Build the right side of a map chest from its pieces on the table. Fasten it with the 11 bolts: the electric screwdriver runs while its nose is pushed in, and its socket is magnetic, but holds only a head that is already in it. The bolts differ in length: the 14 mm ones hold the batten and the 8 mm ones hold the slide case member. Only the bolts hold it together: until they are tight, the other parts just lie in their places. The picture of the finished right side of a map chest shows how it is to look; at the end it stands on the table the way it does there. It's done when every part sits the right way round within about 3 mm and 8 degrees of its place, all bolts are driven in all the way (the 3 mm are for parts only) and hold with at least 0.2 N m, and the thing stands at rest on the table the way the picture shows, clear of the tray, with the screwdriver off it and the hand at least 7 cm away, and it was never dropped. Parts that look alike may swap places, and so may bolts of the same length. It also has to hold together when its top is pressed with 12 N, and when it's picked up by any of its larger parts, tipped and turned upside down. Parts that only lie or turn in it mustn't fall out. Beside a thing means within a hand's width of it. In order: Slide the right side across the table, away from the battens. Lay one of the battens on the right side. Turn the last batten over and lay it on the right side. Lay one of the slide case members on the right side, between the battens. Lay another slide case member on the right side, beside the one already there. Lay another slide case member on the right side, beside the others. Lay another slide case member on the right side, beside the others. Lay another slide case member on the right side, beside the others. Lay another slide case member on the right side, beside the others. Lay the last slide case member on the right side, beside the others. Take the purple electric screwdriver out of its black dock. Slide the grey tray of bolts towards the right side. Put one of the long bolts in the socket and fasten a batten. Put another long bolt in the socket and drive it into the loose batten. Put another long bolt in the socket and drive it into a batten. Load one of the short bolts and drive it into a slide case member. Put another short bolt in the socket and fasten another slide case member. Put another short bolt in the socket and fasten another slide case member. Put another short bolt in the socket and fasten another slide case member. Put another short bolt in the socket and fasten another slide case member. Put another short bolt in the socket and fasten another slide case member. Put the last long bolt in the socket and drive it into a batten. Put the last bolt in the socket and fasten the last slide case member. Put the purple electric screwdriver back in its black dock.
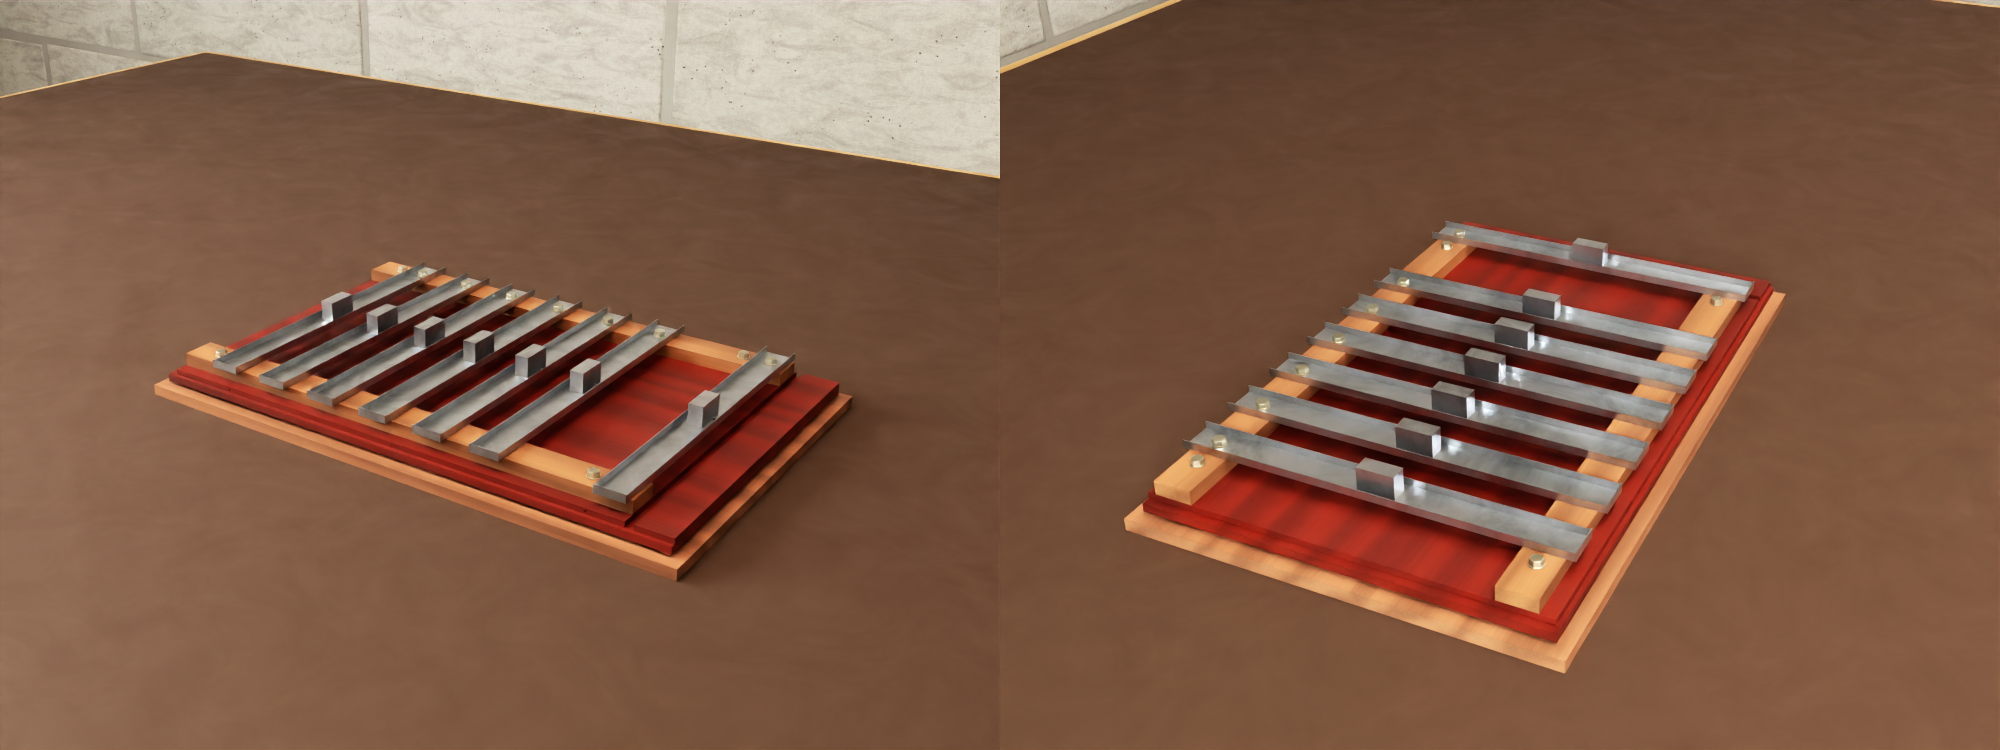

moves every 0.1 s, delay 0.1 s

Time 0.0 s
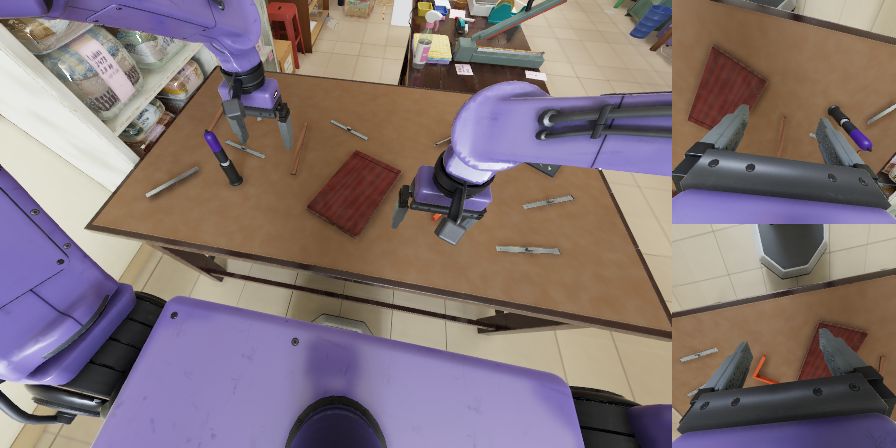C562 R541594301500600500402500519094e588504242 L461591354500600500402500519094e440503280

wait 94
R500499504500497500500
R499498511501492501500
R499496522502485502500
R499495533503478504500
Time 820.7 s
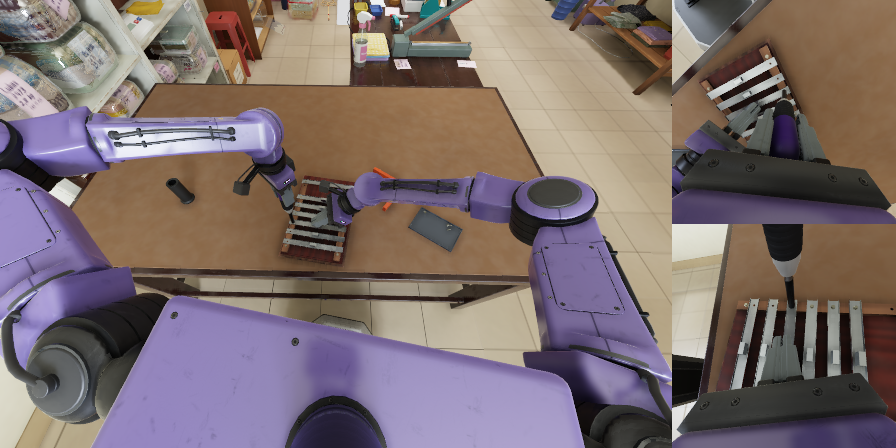C562 R483655337430572496493500600001e583576298 L466627341501600502431499573031e392553303

L500496500
L500493500
L500489500
L500488499
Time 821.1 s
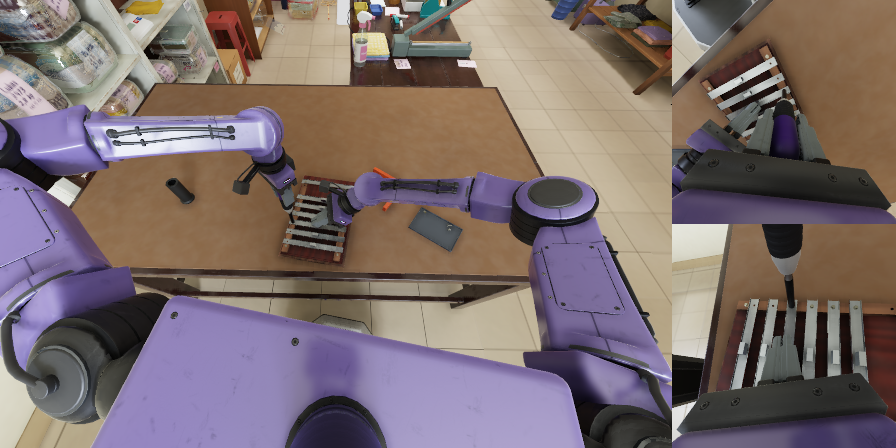C562 R483655336430572495493500600001e583576298 L466626340501600502431499573031e392552303

L500491501
L500495501e499502499
hold
hold
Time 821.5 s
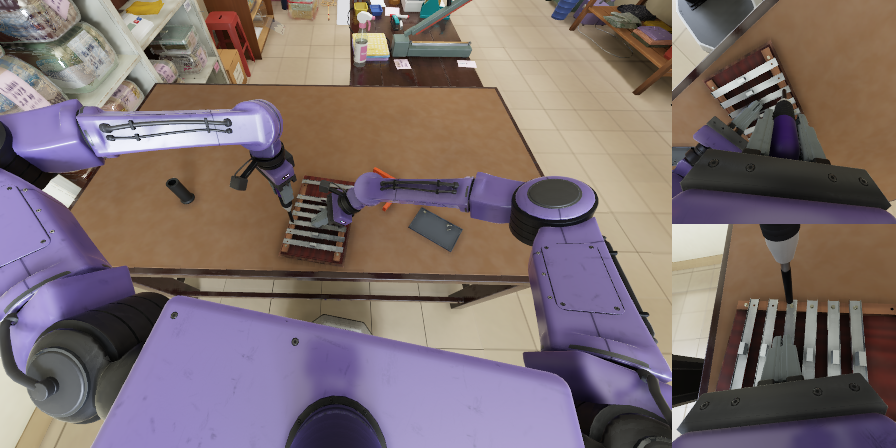C562 R483655337430571495493500600001e583576298 L466623340501600502431500573031e392551302

hold
hold
hold
hold
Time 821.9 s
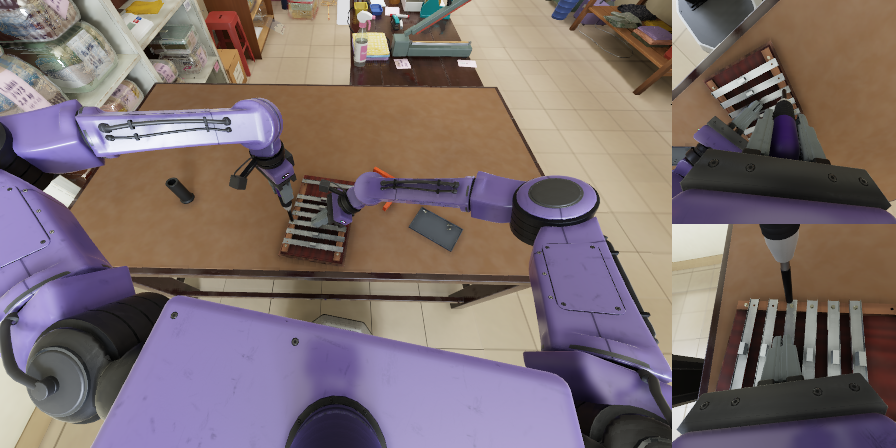C562 R483655337430572495493500600001e583575298 L466622340501600502431500573031e392551302

hold
hold
hold
hold
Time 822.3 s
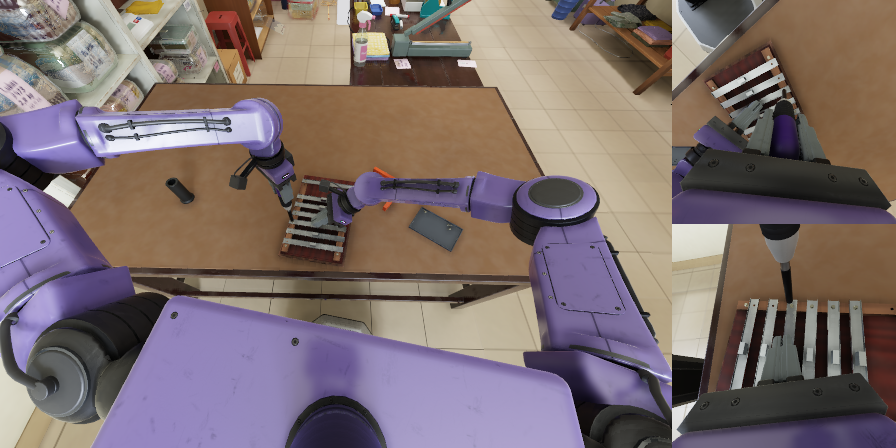C562 R483655337430571495493500600001e583575298 L466622340501600502431500573031e392551302

hold
hold
hold
hold
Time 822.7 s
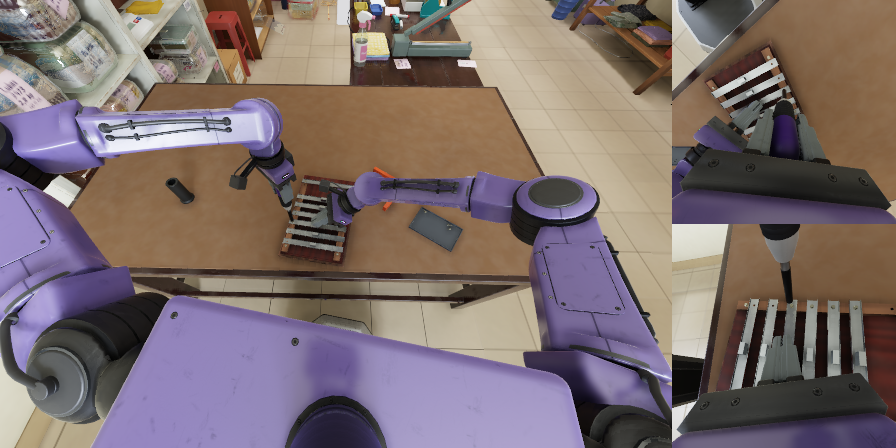C562 R483655337430571495493500600001e583575298 L466622340501600502431500573031e392551302

hold
hold
hold
hold
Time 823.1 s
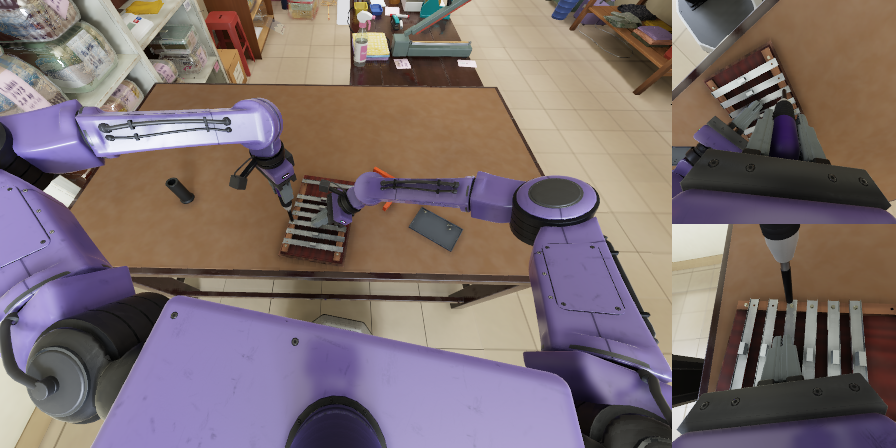C562 R483655337430571495493500600001e583575298 L466622340501600502431500573031e392551302

hold
hold
hold
hold
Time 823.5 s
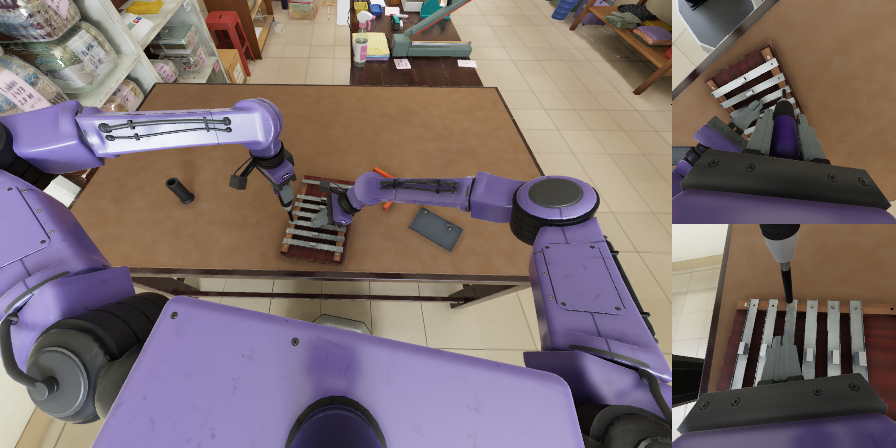C562 R483655337430571495493500600001e583575298 L466622340501600502431500573031e392551302

hold
hold
hold
hold
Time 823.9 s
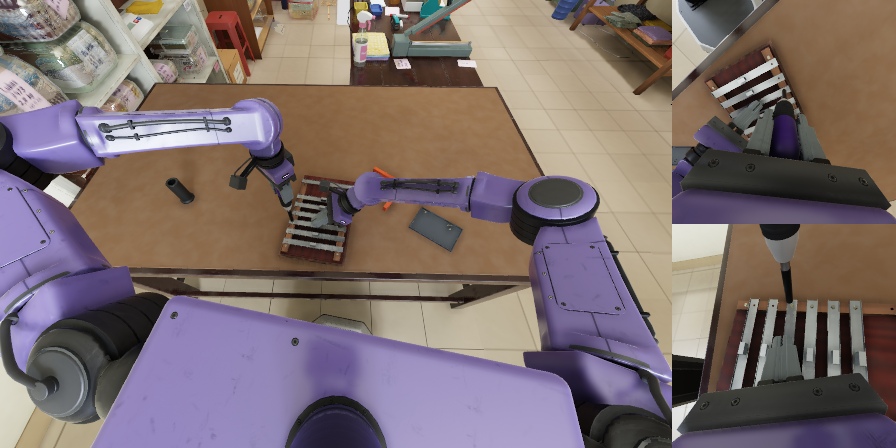C562 R483655337430571495493500600001e583575298 L466622340501600502431500573031e392551302

hold
hold
hold
hold
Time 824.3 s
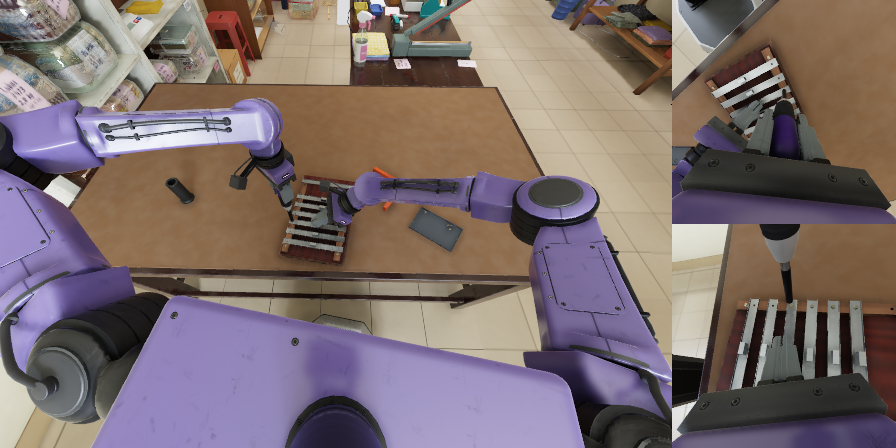C562 R483655337430571495493500600001e583575298 L466622340501600502431500573031e392551302

hold
hold
hold
hold
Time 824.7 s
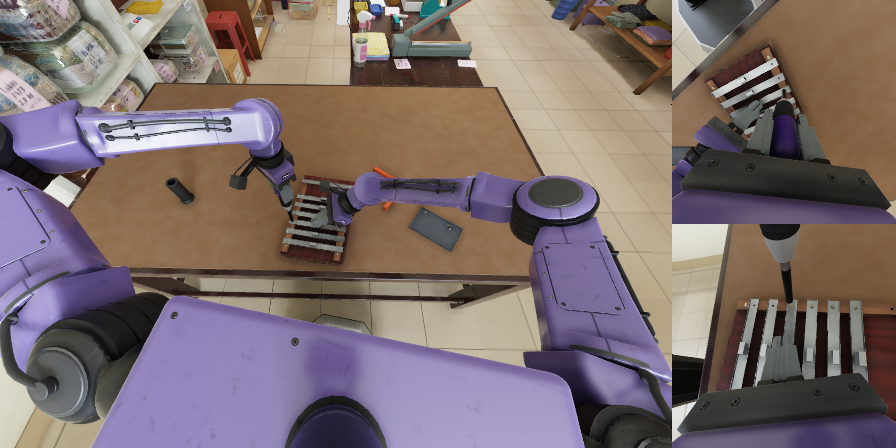C562 R483655337430571495493500600001e583575298 L466622340501600502431500573031e392551302

hold
hold
hold
hold
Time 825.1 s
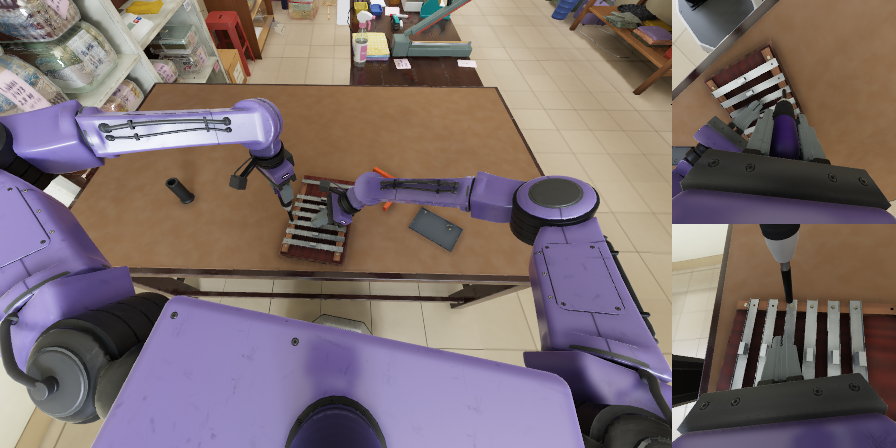C562 R483655337430571495493500600001e583575298 L466622340501600502431500573031e392551302

hold
hold
R500504500 L499496501
R500500500 L499489502
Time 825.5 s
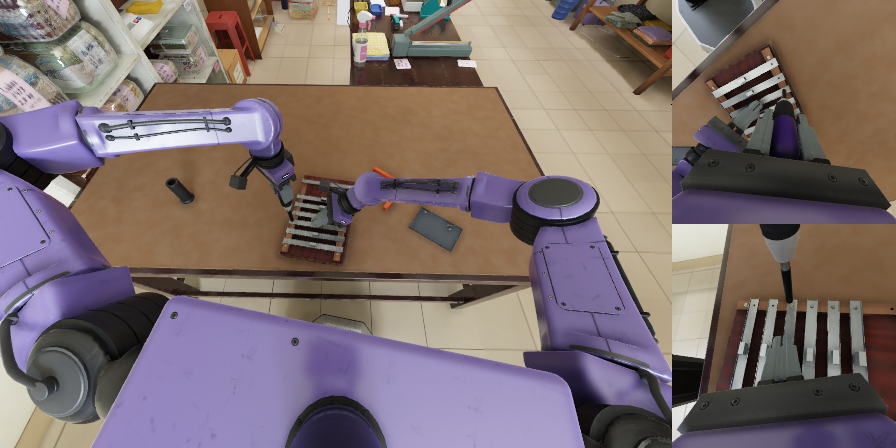C562 R483655337430571495493500600001e583575298 L466622340501600502431500573031e392551302

R501494500500499499500 L499485502
R503485500501499499500 L499487501
R509479501504497498500
R520479500509494497500
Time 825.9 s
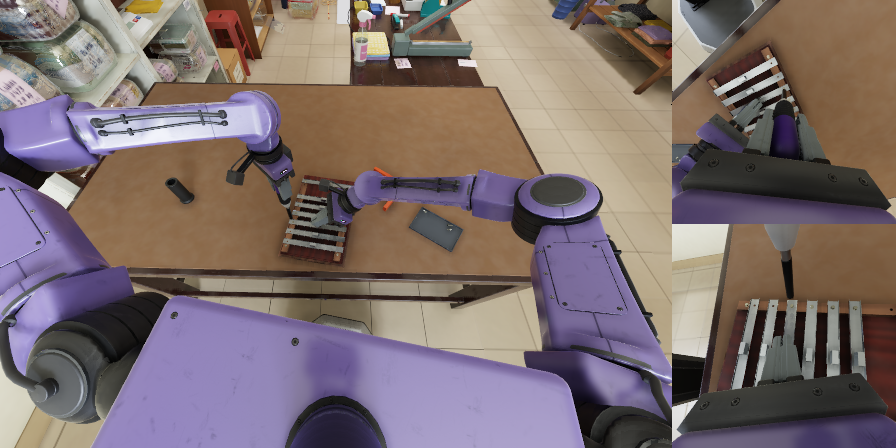C562 R484653336431572495493500600001e583574297 L466619340501600501431500573031e391550301

R534485500515490494500e524479491
R549492499520485492500
R561498499524481490515
R569502499527478488500
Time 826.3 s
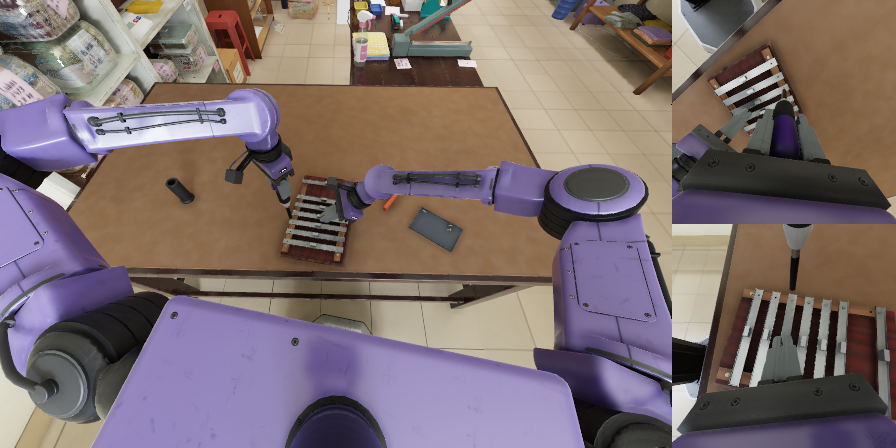C562 R493648336435576499483487598001e590567295 L466618340501600501431500573031e391550301

R572504498528476486500e540482474
R573504498527475485500
R572504498526474484500 L500499500
R572504501525474483500e535490470
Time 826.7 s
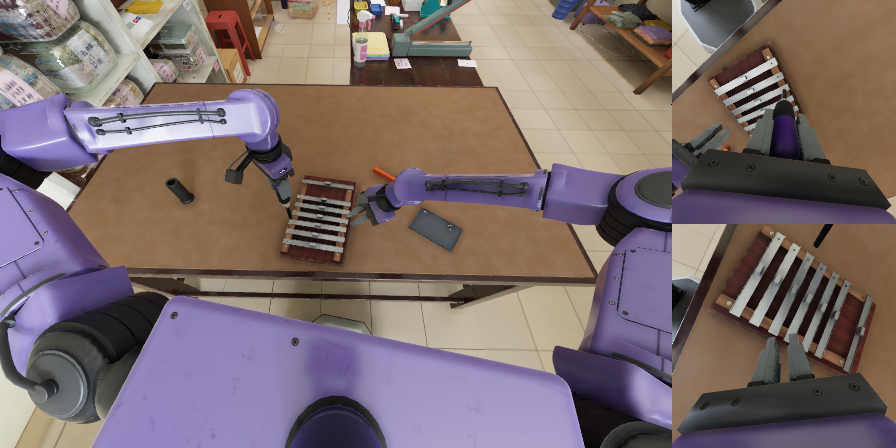C562 R515648336445583509457463582016e603560287 L466618340501600501431500573031e391550301

R572504502524474482500
R574505502523474481500e532496466
R574505501523473480500
R572506500522473479500
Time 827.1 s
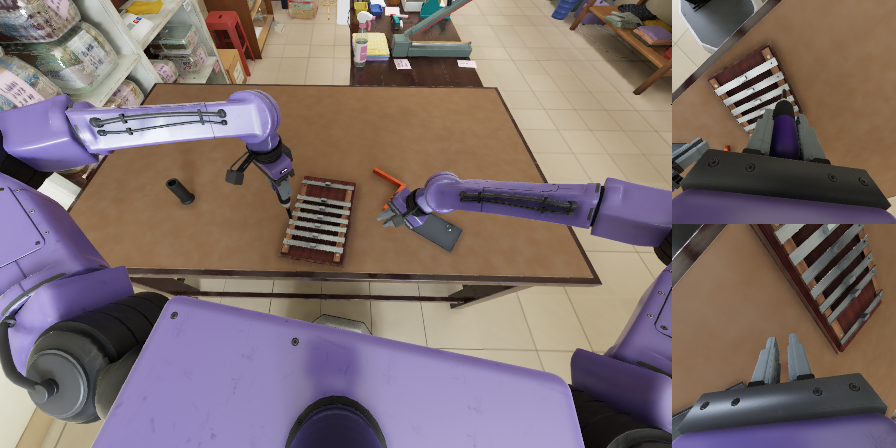C562 R538650336458589519429455554016e614558277 L466619340501600501431500573031e391550301

R570504500520472478500e526502463
R571504499519472478500
R573505499518473477500
R572505500517473476500
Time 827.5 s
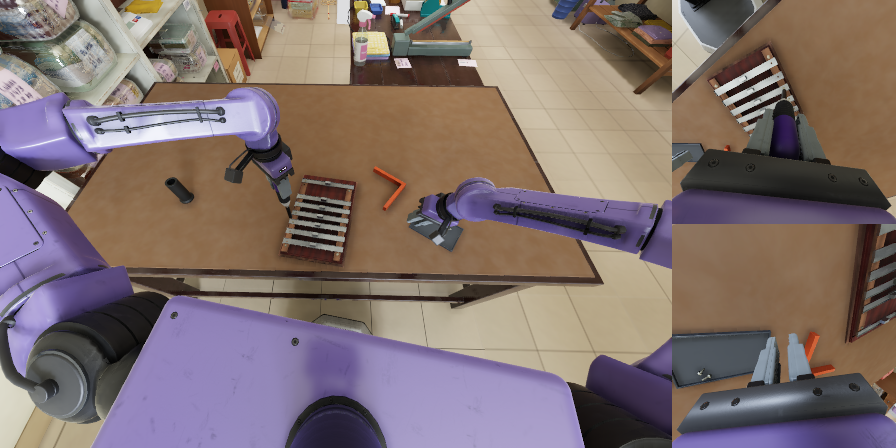C562 R561650337471591530408465519016e623557265 L466618340501600501431500573031e391549301

R567506502515475477500
R558509503512478479500
R547514504509483483500
R532518503505489488500
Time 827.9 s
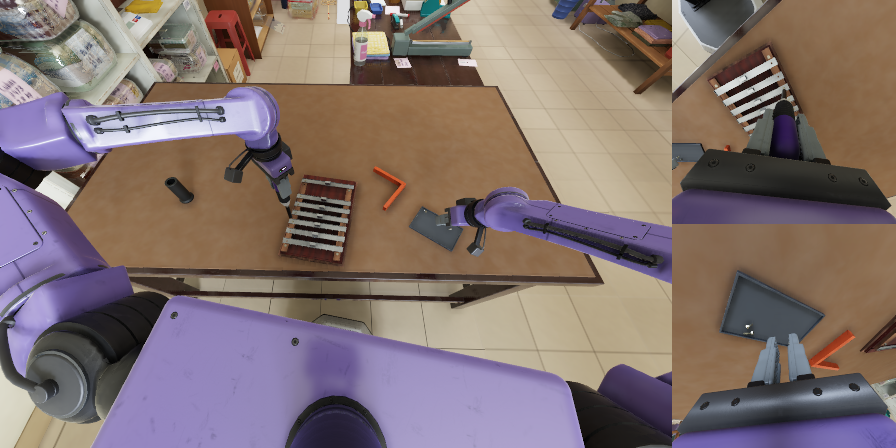C562 R583652337484590540402488487016e629559254 L466617340501600501431500573031e391549301

R519518502503494493500
R509515501
R503511500e501506502
hold
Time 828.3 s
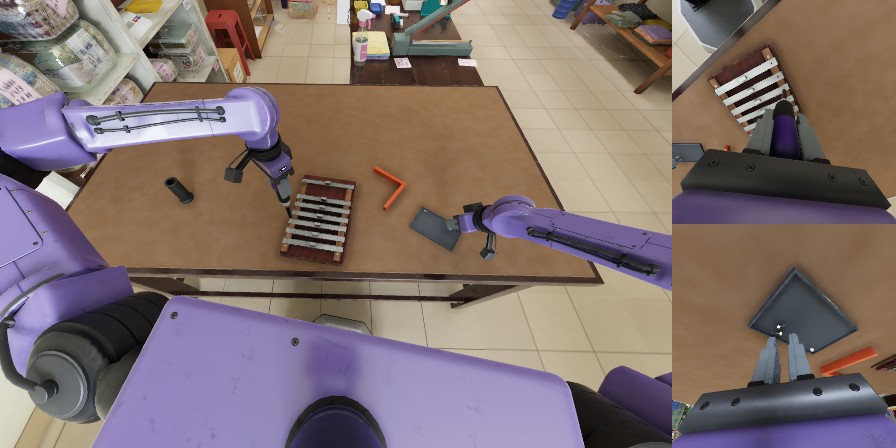C562 R591657338489590543403499477016e629561253 L466618340501600501431500573031e391549301

hold
R501501500
hold
hold
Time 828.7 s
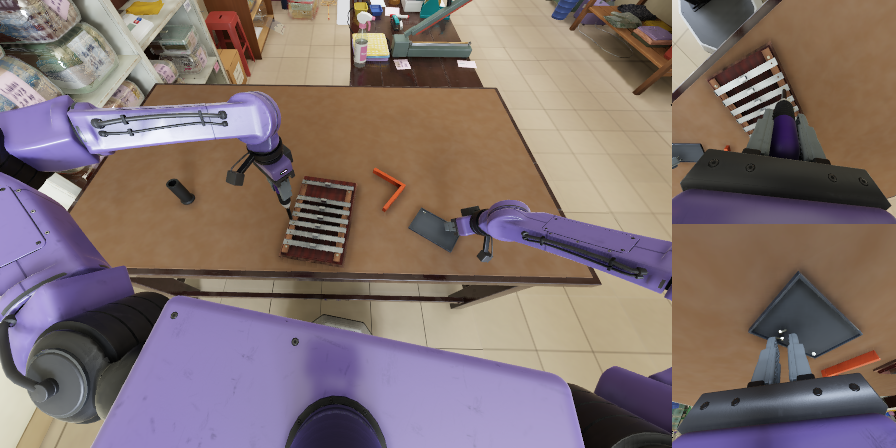C562 R592661338490590543403500477016e630564253 L466620340501600501431500573031e391550301

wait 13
R500501500
R500503500
R500505500500499500500
R500507499
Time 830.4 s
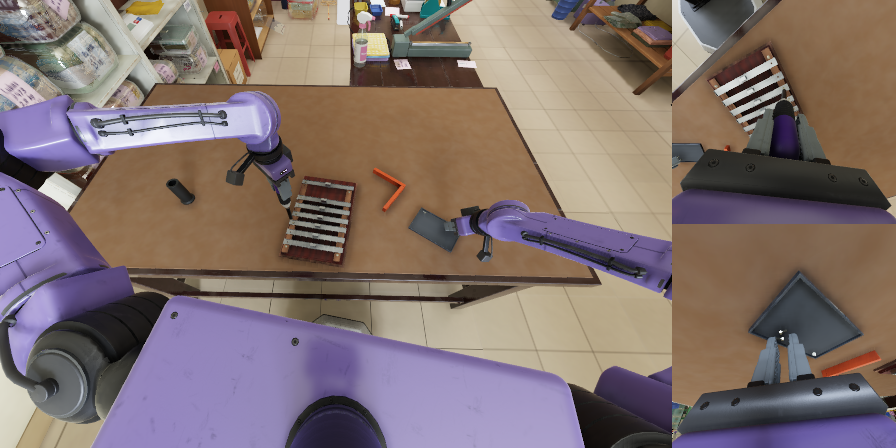C562 R592662338490590543403500477016e630564253 L466619340501600501431500573031e391550301

R500507500
R500506500
R500504500
hold
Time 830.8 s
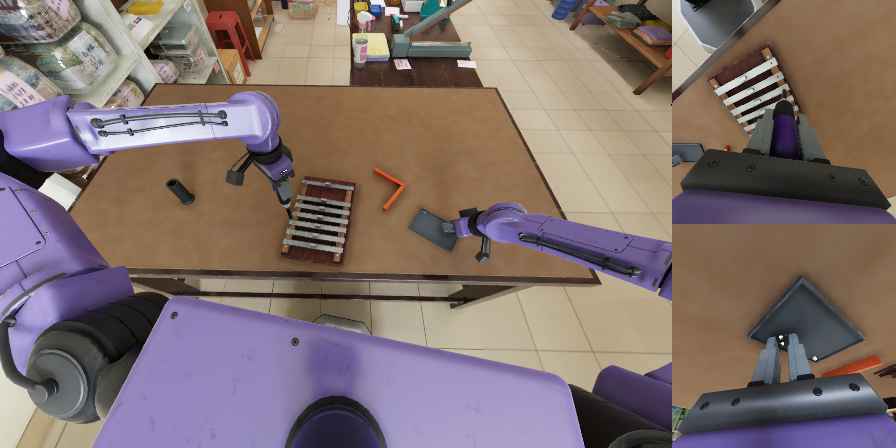C562 R592664338489590543403500476016e629565254 L466619340501600501431500573031e391550301

hold
hold
R499500500500500500484
hold
R500500500
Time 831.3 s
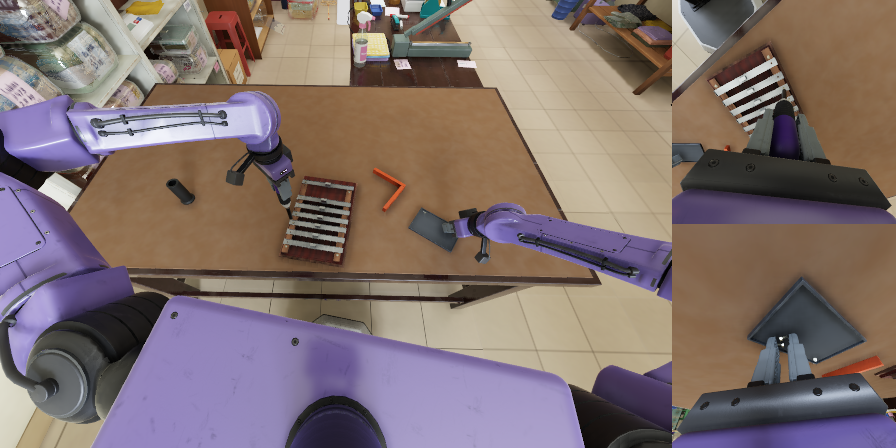C562 R592664338489590543403500476011e629565255 L466619340501600501431500573031e391550301

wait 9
R500500500
R500498499
R499496499
R498494498
R497493496
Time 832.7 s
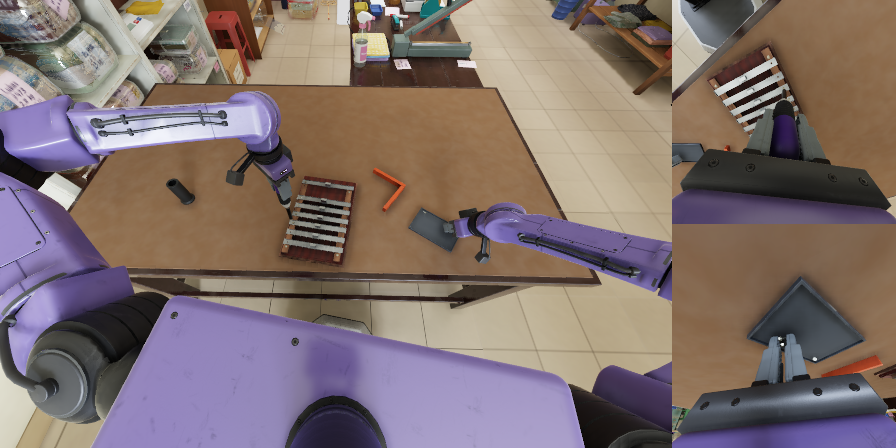C562 R592664338489590543403500476010e629565254 L466619340501600501431500573031e391550301

R496494495
R495497495
R495501495
R497504496
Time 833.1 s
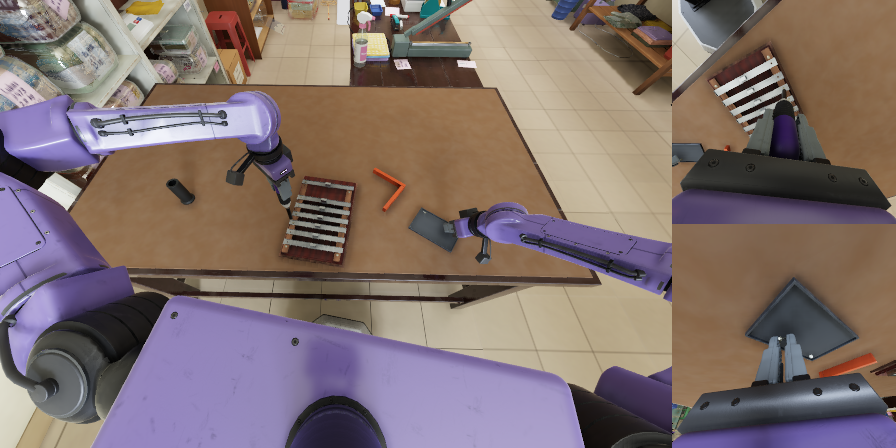C562 R590662337489590543403500476010e630564253 L466619340501600501431500573031e391550301

R498506497
R499505498
R499504499
R500502500
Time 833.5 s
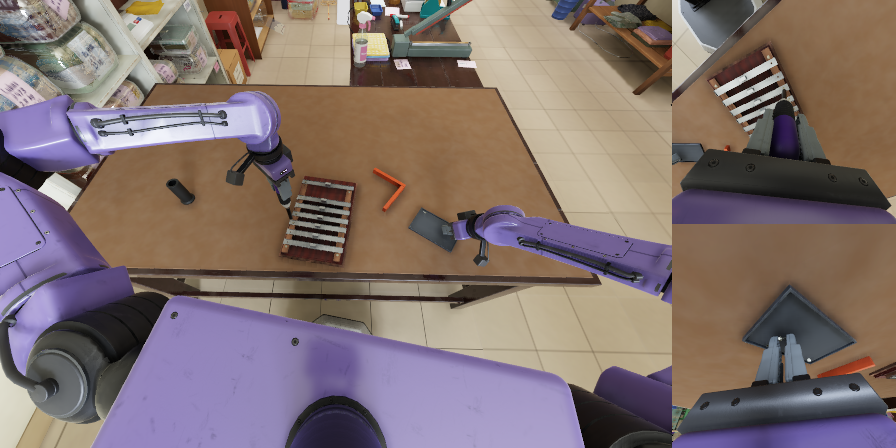C562 R590663335489590543403500476010e630565253 L466619340501600501431500573031e391550301

R500501500500500500514
R500500500500500500507
hold
hold
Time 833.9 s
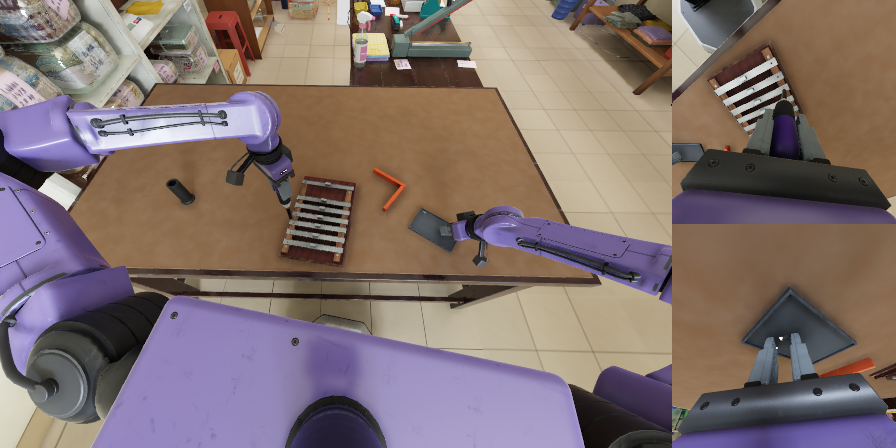C562 R589664335489590543403500476017e630565254 L466619340501600501431500573031e391550301

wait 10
R500499500
R500497500
R500494500500497499500
R499492499499493497500
R499490498497486495500
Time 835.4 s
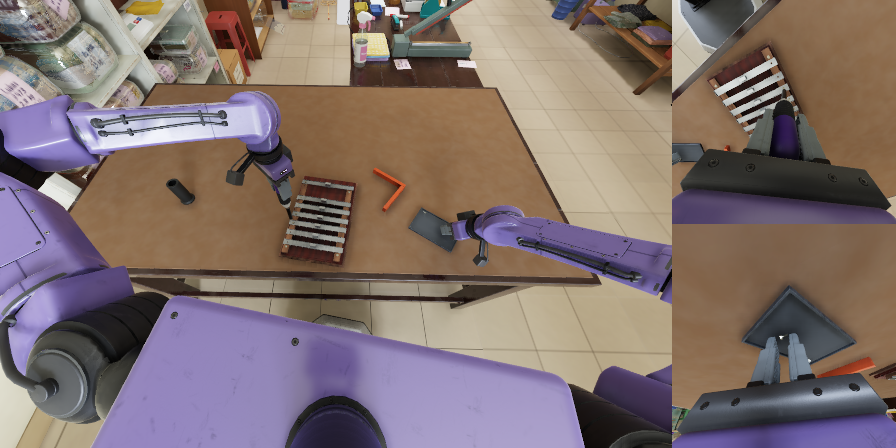C562 R589663336489590542403500475017e630564253 L466619340501600501431500573031e391550301

R498489498495478492493
R498489498494469490500e496491507
R497490498493462489500
R496491497492457490500
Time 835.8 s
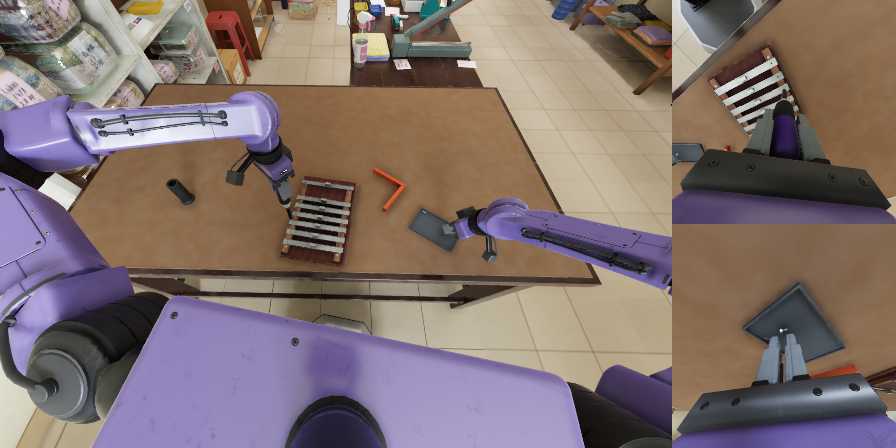C562 R589660335488592536410506456010e629561254 L466619340501600501431500573031e391550301

R496491497492455491500e495498512
R496491497492453493500 Le500503500
R496492496493453494500
R497493496493453496500
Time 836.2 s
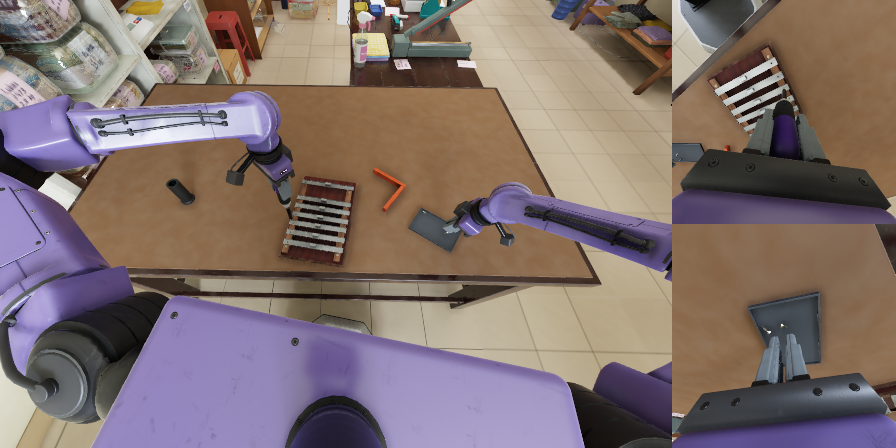C562 R588657334484596521442508419010e627561258 L466619340501600501431500573031e391550301

R497494496494454498500
R497499496495459500500
R497504497496465501500
R497511498497475501500
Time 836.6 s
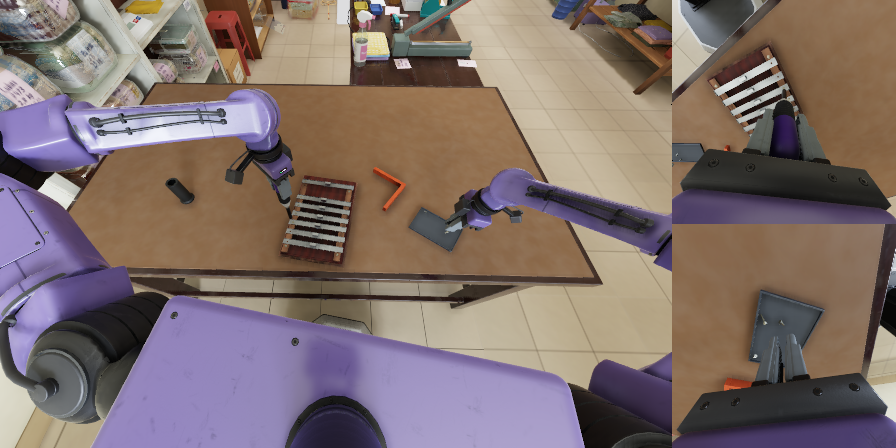C562 R587654333481598505490503401010e626561262 L466618340501600501431500573031e391550301

R498515499498483501500
R498516500
R500514501
R501509501
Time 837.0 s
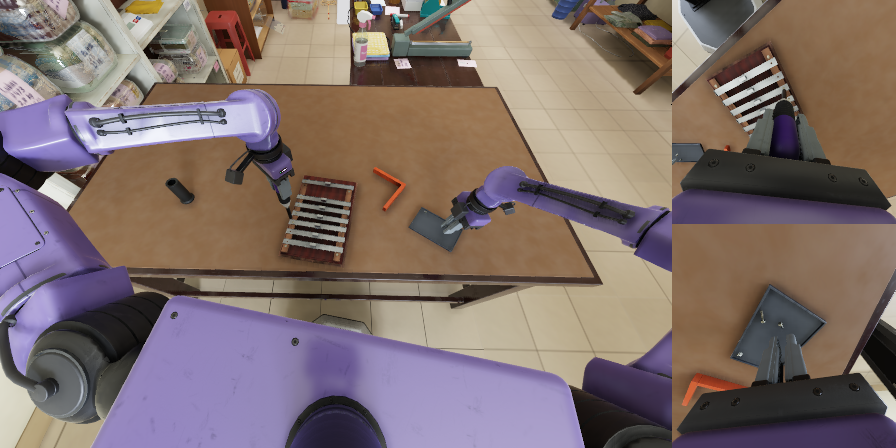C562 R586658333479598497514500401010e624563266 L466619340501600501431500573031e391550301

R501505500
hold
hold
hold
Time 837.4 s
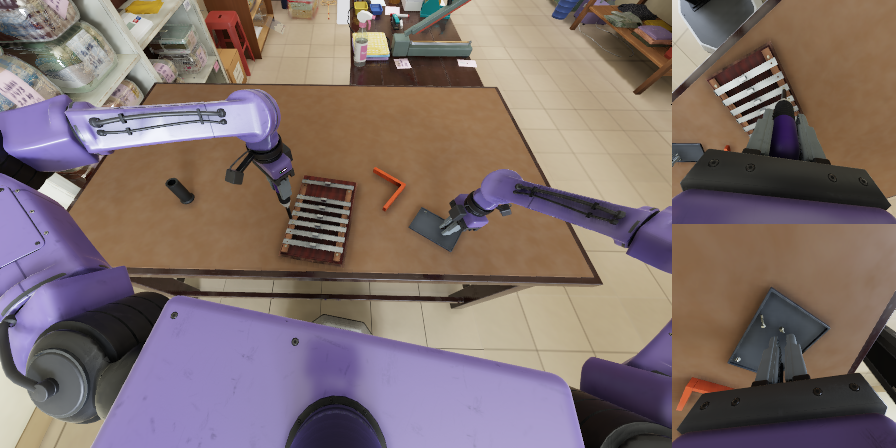C562 R586661333479598497515500401010e623564267 L466619340501600501431500573031e391550301

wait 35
R500500500500499500500
R500501499500496500500
R500502499500491500500
R500504498500485500500
R500506497500480500500
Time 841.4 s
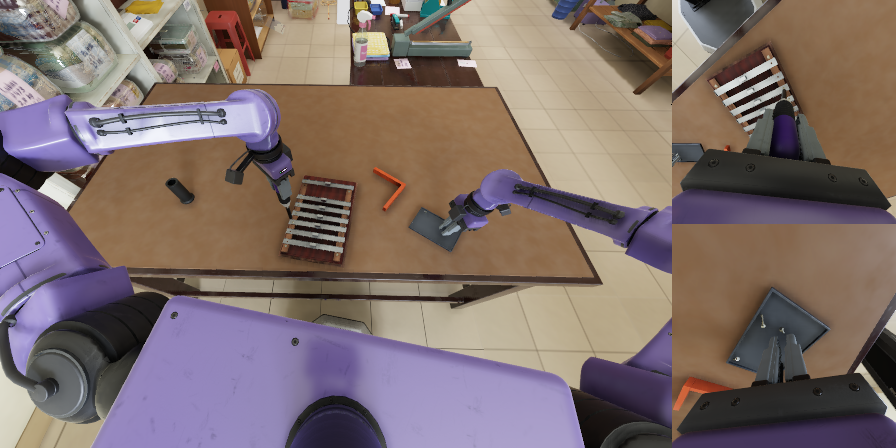C562 R586661333479598496518500402010e623565267 L466619340501600501431500573031e391550301

R501507497500481500500
R501507497500485500500
R500505498500491500500
R500504499
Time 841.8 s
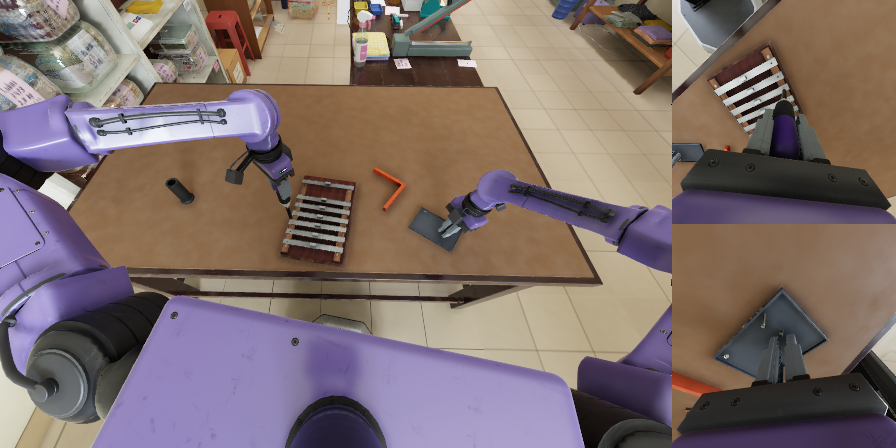C562 R586663332480598492538500407010e622566269 L466619340501600501431500573031e391550301

hold
hold
hold
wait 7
R500501500500500500490
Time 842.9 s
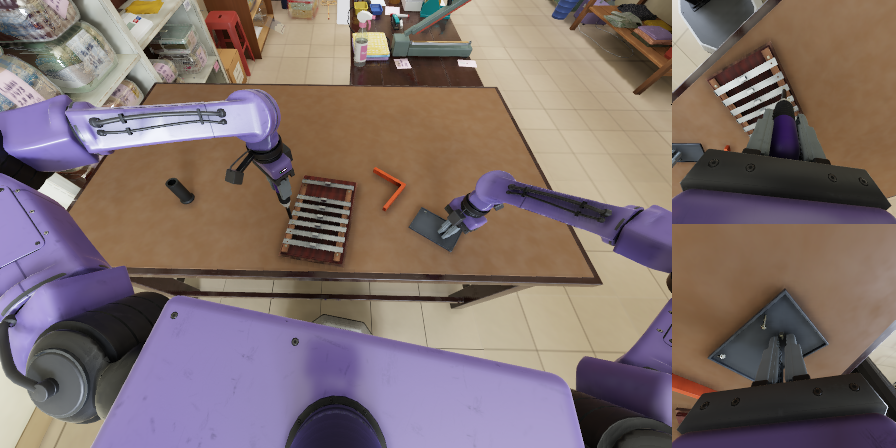C562 R586664332481598492541500409010e622567269 L466619340501600501431500573031e391550301

hold
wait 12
L501499500
R500499500 L504498502500497498500
R499497500500501500500 L508498505499493496500
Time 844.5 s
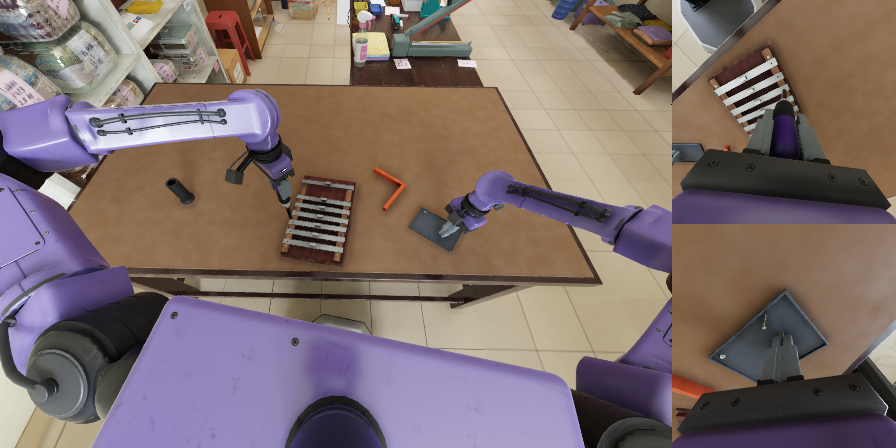C562 R586664332481598492541500409002e622567269 L466619340501600501431500573031e391550301

R496494500500505500500e502499497 L514497509497486492500
R493491501499510500500 L520497512495479489500
R488490503497520500500 L528497516493472484500
R485490506495529499500 L534498519490467482500
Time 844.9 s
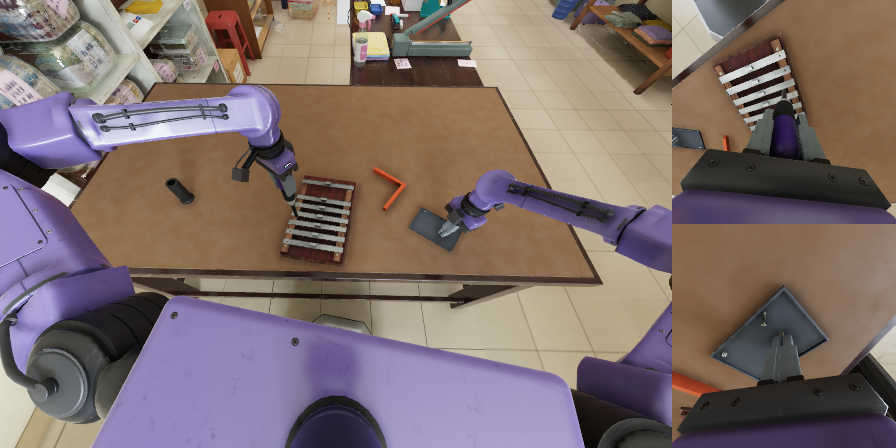C562 R585663332481598492537500407002e622566269 L469618342508600499423507563031e392550302

R480493508493538499500 L539499521487464480500
R477496509492544499500e490491513 L540501522485463480500e511509513
R475499509492548500500 L540503522482463480500
R474500508491550500500 L540504522480464481500
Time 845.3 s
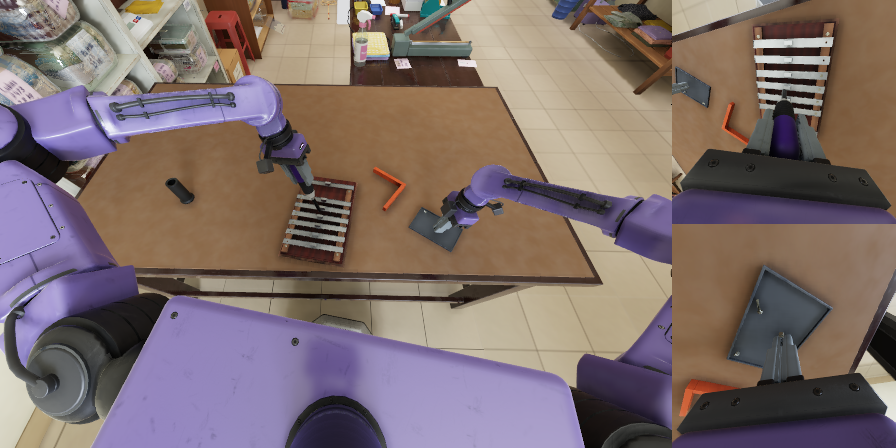C562 R580660334479598494500493400002e620563272 L481618349529595494409530529031e396551306

R474499508491551500500 L539507520479466482500
R474498508490551500500e485488515 L538510519479469483500
R474497508490550501500 L534512515481475486500
R474498509489550501500 L530513512485481489500
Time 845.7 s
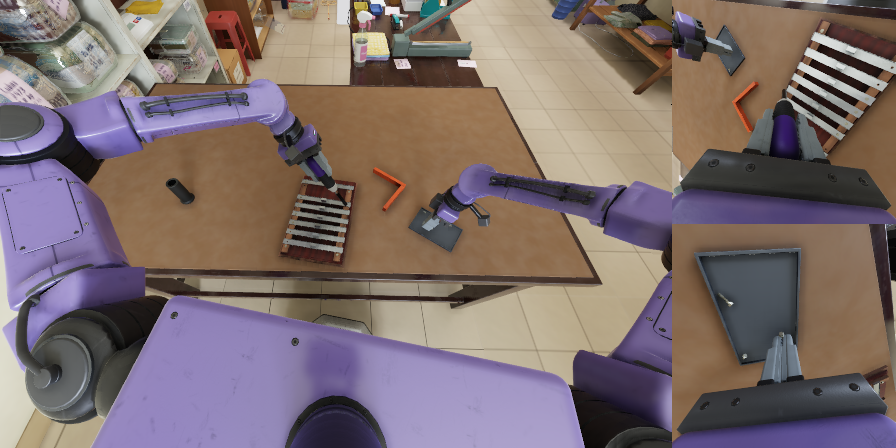C562 R571660337476597496447484417002e615560276 L493621356551585488414549485031e401555311

R474498510489550502500 L521512507490488493500e511515509
R474498509489551502500 L514510503
R473498509489551502500 L507505500497497498500
R472498509488550502500
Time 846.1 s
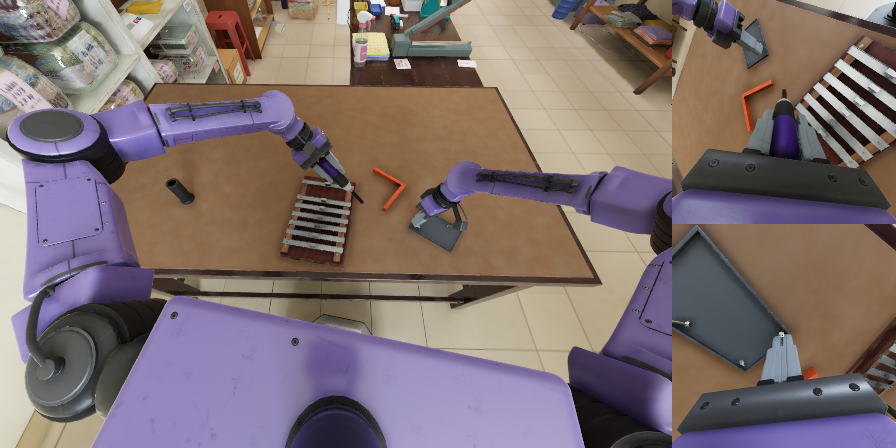C562 R563660340473596499412475460002e609556281 L501625359561578487423553464031e405560314

R472498509488550503500e475489515
R472499509487550503500
R473498510487550504500
R473498510487549504500 L500499500
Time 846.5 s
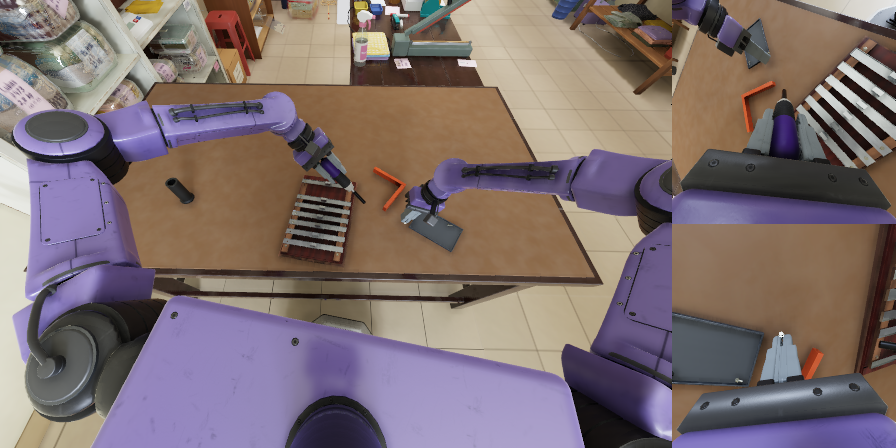C562 R554659343471596502406471517002e601551287 L502625359561578486424553462031e406560315

R474498510486549504500
R474499511486549505500e474493512
R475499510486549505500
R475499510486549505500
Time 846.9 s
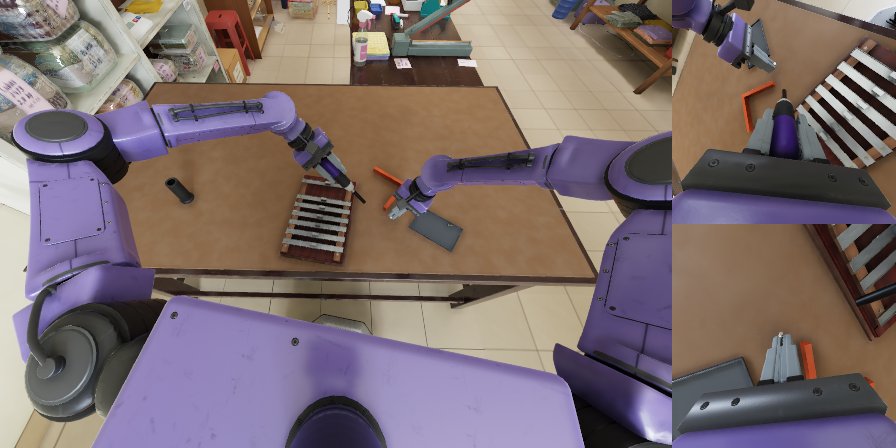C562 R545658346468595504432474568002e591548291 L502625359561578486424553462031e406560315

R475499509485549505500
R473498509485548506500
R475498508486545506500e477498506
R479498508487540506500
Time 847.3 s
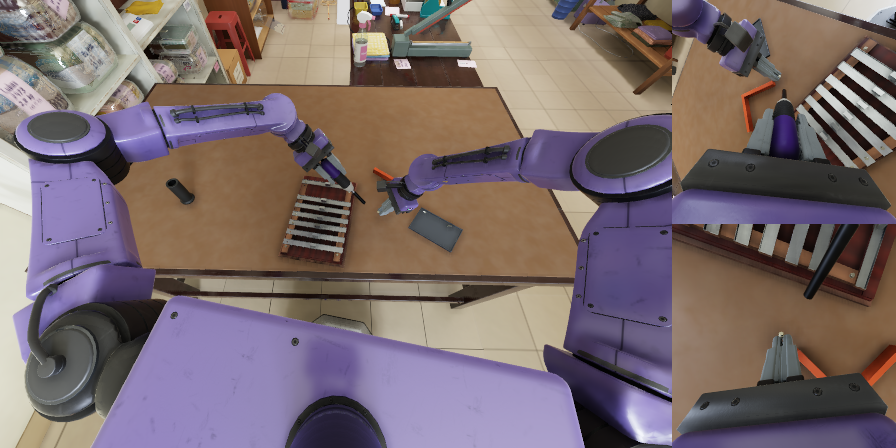C562 R537659349465594506479486597002e582547294 L502626359561578486424553462031e406560315

R485499505490531505500
R489499503493522503500
R493499502496513502500
hold
